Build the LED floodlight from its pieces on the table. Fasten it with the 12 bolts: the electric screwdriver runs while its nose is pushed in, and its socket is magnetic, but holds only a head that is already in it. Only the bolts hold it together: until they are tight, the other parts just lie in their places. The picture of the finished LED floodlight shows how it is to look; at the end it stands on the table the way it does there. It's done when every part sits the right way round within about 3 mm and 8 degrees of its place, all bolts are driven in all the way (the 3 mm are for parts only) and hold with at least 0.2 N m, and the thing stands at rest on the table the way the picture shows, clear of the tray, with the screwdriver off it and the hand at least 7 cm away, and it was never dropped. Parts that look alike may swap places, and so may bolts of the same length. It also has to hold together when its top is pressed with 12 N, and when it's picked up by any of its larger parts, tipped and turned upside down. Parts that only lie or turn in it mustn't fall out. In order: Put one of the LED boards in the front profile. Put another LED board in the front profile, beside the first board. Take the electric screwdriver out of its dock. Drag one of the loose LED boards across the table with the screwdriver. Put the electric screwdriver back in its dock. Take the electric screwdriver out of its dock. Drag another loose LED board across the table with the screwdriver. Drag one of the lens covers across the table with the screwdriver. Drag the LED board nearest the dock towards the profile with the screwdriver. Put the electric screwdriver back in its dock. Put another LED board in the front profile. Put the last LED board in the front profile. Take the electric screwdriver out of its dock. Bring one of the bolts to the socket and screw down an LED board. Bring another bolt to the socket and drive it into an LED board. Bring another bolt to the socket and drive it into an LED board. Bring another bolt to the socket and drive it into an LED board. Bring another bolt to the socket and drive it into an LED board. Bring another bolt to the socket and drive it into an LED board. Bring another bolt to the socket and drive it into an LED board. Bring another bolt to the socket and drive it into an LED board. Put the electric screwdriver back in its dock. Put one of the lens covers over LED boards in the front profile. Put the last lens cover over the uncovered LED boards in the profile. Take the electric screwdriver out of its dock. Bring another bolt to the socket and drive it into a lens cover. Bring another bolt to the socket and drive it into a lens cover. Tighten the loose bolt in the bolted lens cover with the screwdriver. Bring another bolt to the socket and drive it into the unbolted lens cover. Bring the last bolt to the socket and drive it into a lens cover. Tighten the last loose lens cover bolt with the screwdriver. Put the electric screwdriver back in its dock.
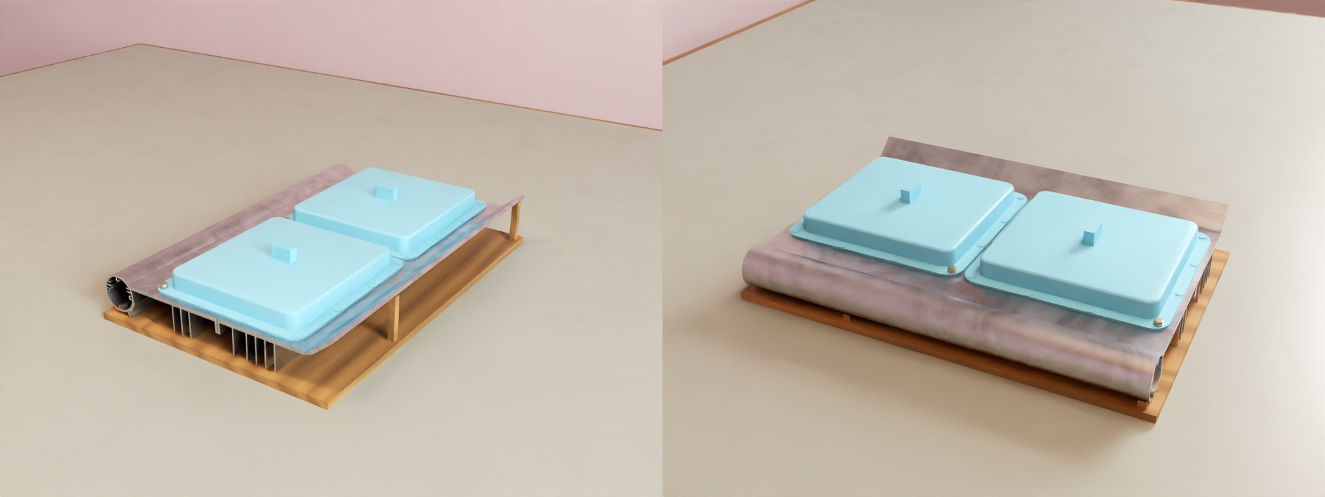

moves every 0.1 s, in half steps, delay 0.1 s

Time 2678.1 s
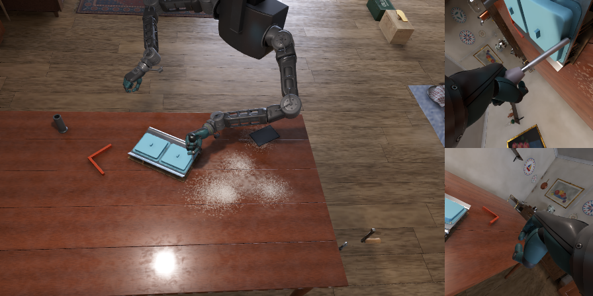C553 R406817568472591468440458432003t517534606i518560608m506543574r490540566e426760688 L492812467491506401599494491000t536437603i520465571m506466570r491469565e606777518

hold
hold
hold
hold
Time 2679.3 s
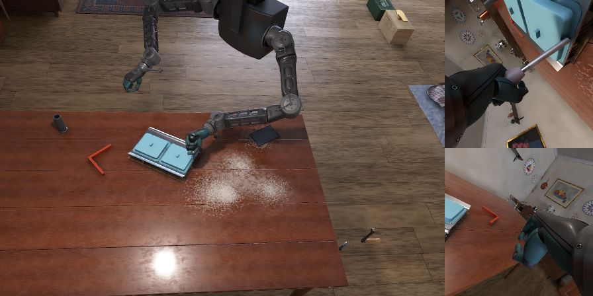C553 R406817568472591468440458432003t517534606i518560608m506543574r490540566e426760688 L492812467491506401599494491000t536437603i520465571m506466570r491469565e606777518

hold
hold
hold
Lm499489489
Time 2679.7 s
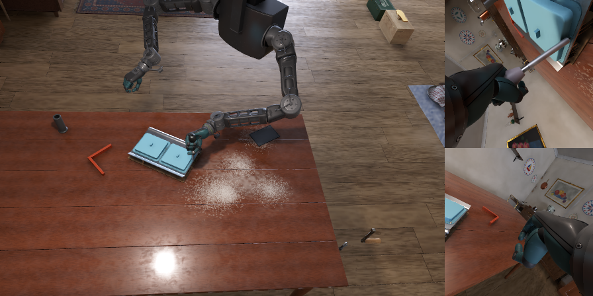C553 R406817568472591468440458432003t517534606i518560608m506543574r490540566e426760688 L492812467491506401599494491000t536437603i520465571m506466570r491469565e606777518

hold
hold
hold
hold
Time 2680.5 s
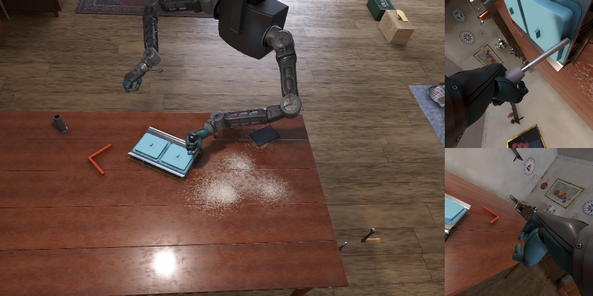C553 R406817568472591468440458432003t517534606i518560608m506543574r490540566e426760688 L492812467491506401599494491000t536437603i520465571m505466570r491469565e606777518

L500500500
L500502500
L501502502
L504502503i501490487
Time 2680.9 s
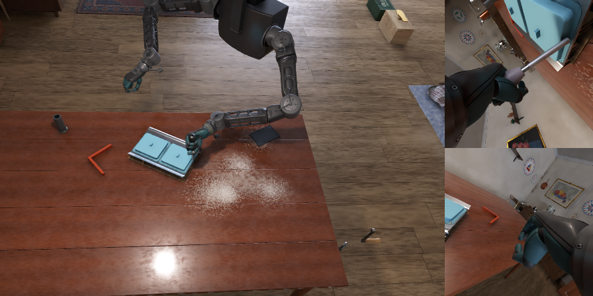C553 R406817568472591468440458432003t517534606i518560608m506543574r490540566e426760688 L492812467491506401599495491000t536437603i520465571m505466570r491469565e606777518

hold
L504500503
L505500504
hold
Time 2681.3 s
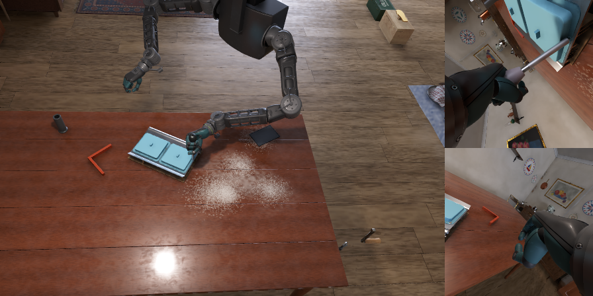C553 R406817568472591468440458432003t517534606i518560608m506543574r490540566e426760688 L493812468491506401599495491000t536437603i519465572m505466571r491469565e607777518

L501502502
hold
L497502499i502491486m500490489
L496502497
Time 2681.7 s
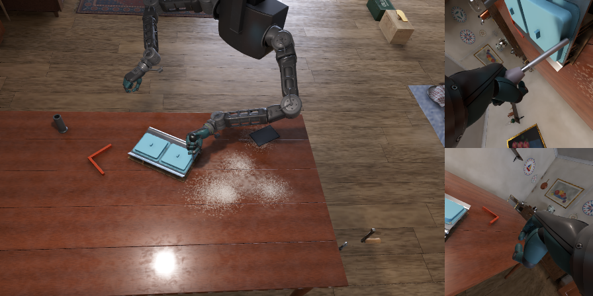C553 R406817567472591468440458432003t517534606i518560608m506543574r490540566e426760688 L493812468492506401599495491000t536437603i519465572m505466571r491469565e607777519

L496502497
L498502496
L498502496
L498502496
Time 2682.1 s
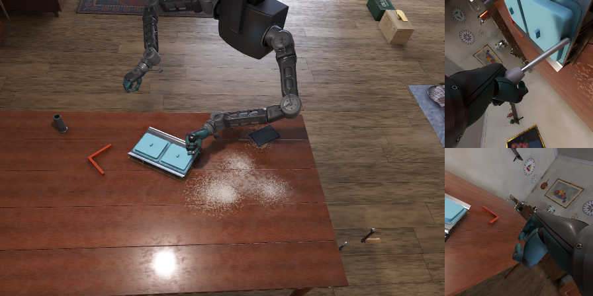C553 R406817568472591468440458432003t517534606i518560608m506543574r490540566e426760688 L492812467491507401599495491000t536437603i520465571m505466570r491469565e606777518

L498500496
L498500496
hold
hold
L501500502r500490487
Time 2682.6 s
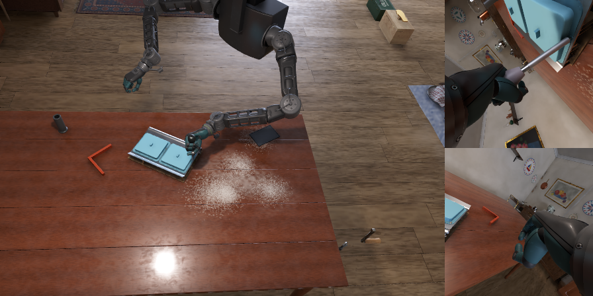C553 R406817568472591468440458432003t517534606i518560608m506543574r490540566e426760688 L492812467491507401599494491000t536437603i520465571m505466570r491469565e606777518

L504500503
L504500503
L502500504i501491486
hold
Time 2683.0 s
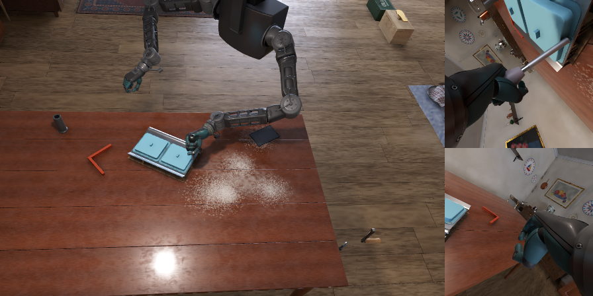C553 R406817568472591468440458432003t517534606i518560608m506543574r490540566e426760688 L492812467491507401599494491000t536437603i520465571m505466570r491469565e606777518

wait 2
Lm501489490r499490488
hold
Lm500489490
hold
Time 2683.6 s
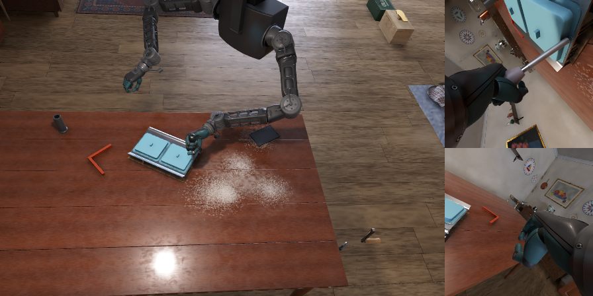C553 R406817568472591468440458432003t517534606i518560608m506543574r490540566e426760688 L492812467491506401599495491000t536437603i520465571m506466570r491469565e606777518

Li502491486
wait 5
L502502499r499490488
L502504499
L502506499
L502508499
L503510501
hold
L501508502
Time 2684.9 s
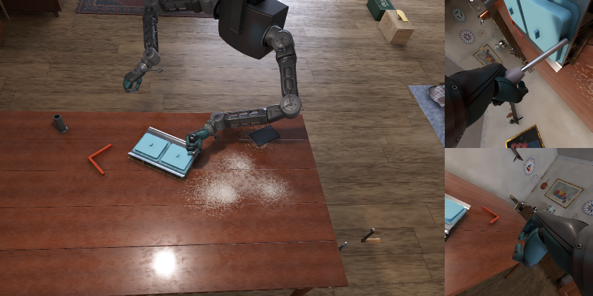C553 R406817567472591468440458432003t517534606i518560608m506543574r490540566e426760688 L492813467491507401599495491000t536437603i520465571m506466570r491469565e606777519

L501508502
hold
L503508501
hold
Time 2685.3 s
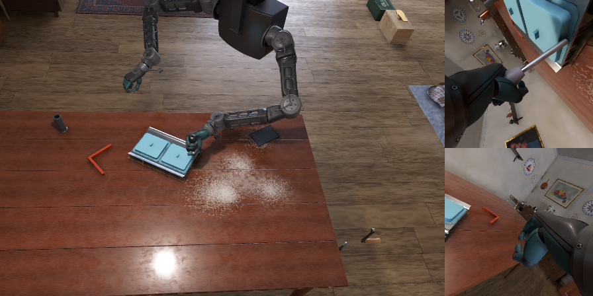C553 R406817567472591468440458432003t517534606i518560608m506543574r490540566e426760688 L492813467491507401599495491000t536437603i520465571m506466570r491469565e606777519

hold
hold
Lm499489490
L501508502
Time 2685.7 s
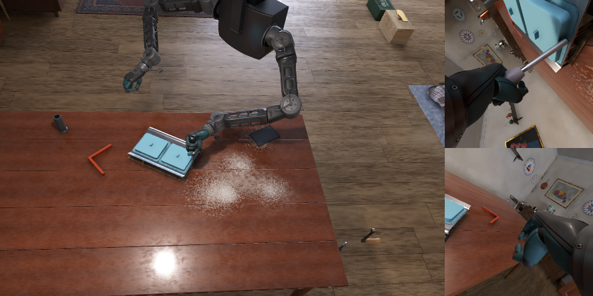C553 R406817567472591468440458432003t517534606i518560608m506543574r490540566e426760688 L492813467491507401599495491000t536437603i520465571m506466570r491469565e606778519

hold
hold
hold
hold
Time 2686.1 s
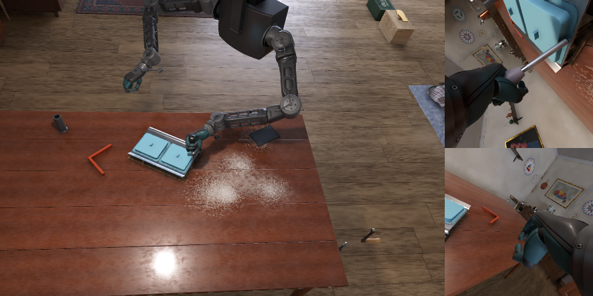C553 R406817567472591468440458432003t517534606i518560608m506543574r490540566e426760688 L492813467491507401599495491000t536437603i520465571m505466570r491469565e606778519

L503508501m500489490
Li501491485
hold
hold
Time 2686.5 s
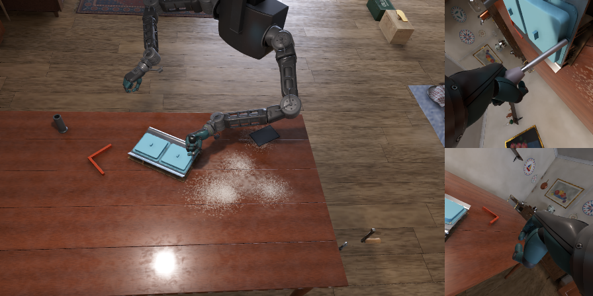C553 R406817567472591468440458432003t517534606i518560608m506543574r490540566e426760688 L492813467491507401599495491000t536437603i519465571m505466570r491469565e606778519

hold
L503508501
hold
hold
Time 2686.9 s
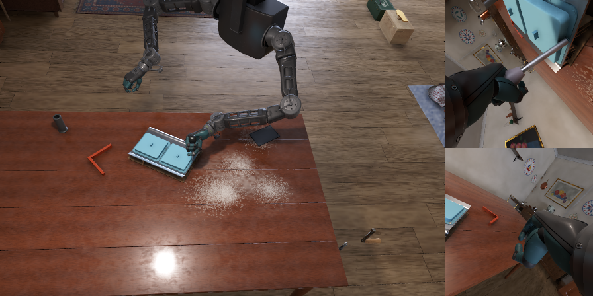C553 R406817567472591468440458432003t517534606i518560608m506543574r490540566e426760688 L492813467491507401599495491000t536437603i519465571m505466570r491469565e606778519

hold
Lm501489489
hold
L502508504
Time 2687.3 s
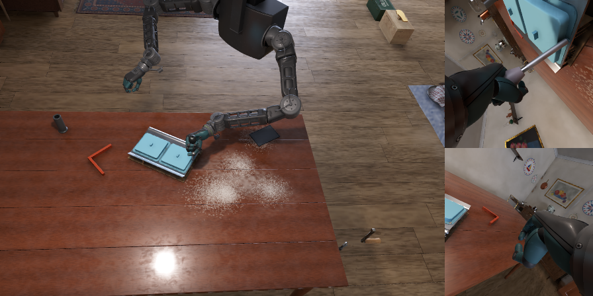C553 R406817567472591468440458432003t517534606i518560608m506543574r490540566e426760688 L492813467491507401599495491000t536437603i519465571m505466570r491469565e606778519

L501508502i502491486
Lm500489490
hold
hold
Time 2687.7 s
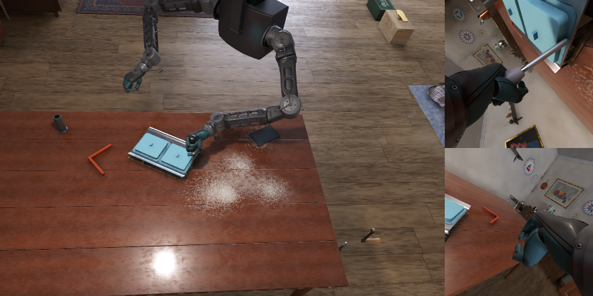C553 R406817567472591468440458432003t517534606i518560608m506543574r490540566e426760688 L492814467491507401599495491000t536437603i520465571m506467570r491470565e606778519

hold
hold
hold
hold
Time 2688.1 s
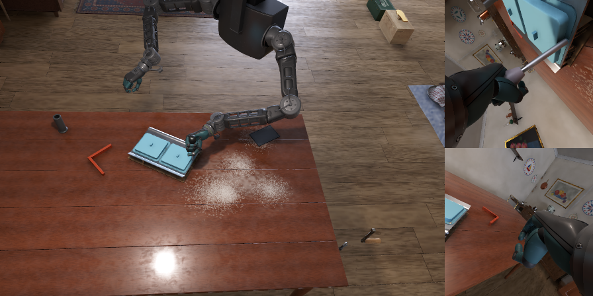C553 R406817567472591468440458432003t517534606i518560608m506543574r490540566e426760688 L492814467491507401599495491000t536437603i520465571m506466570r491470565e606778519

hold
hold
hold
Lm499489490
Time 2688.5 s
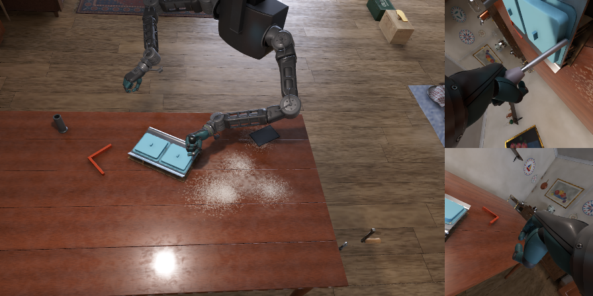C553 R406817567472591468440458432003t517534606i518560608m506543574r490540566e426760688 L492814467491507401599495491000t536437603i520465571m506466570r491470565e606778519

hold
hold
hold
Lm500489490
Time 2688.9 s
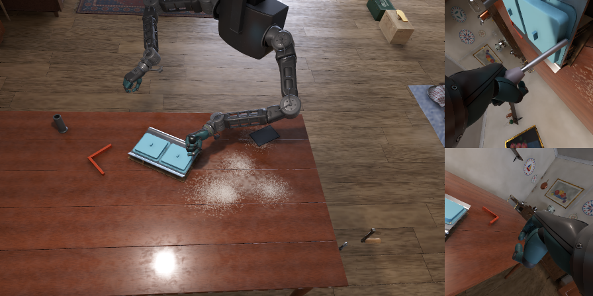C553 R406817567472591468440458432003t517534606i518560608m506543574r490540566e426760688 L492814467491507401599495491000t536437603i520465571m505466570r491469565e606778519

hold
hold
hold
hold
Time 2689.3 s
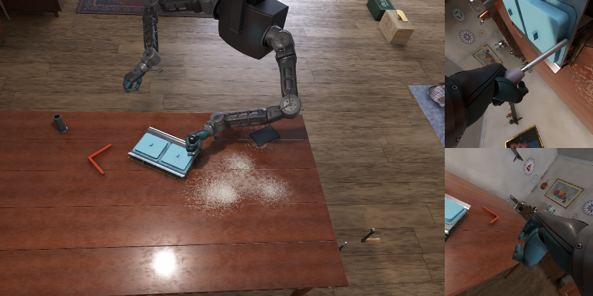C553 R406817567472591468440458432003t517534606i518560608m506543574r490540566e426760688 L492814467491507401599495491000t536437603i520465571m505466570r491469565e606778519

hold
hold
hold
hold
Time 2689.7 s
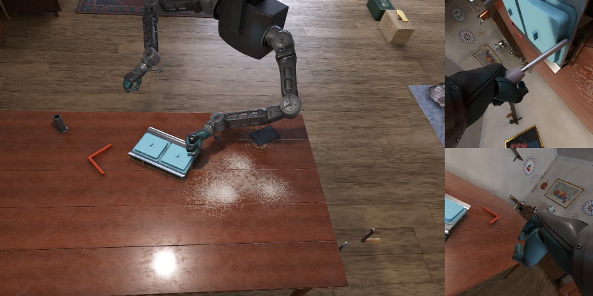C553 R406817567472591468440458432003t517534606i518560608m506543574r490540566e426760688 L492814467491507401599495491000t536437603i520465571m505466570r491469565e606778519

hold
hold
hold
Lm501489490
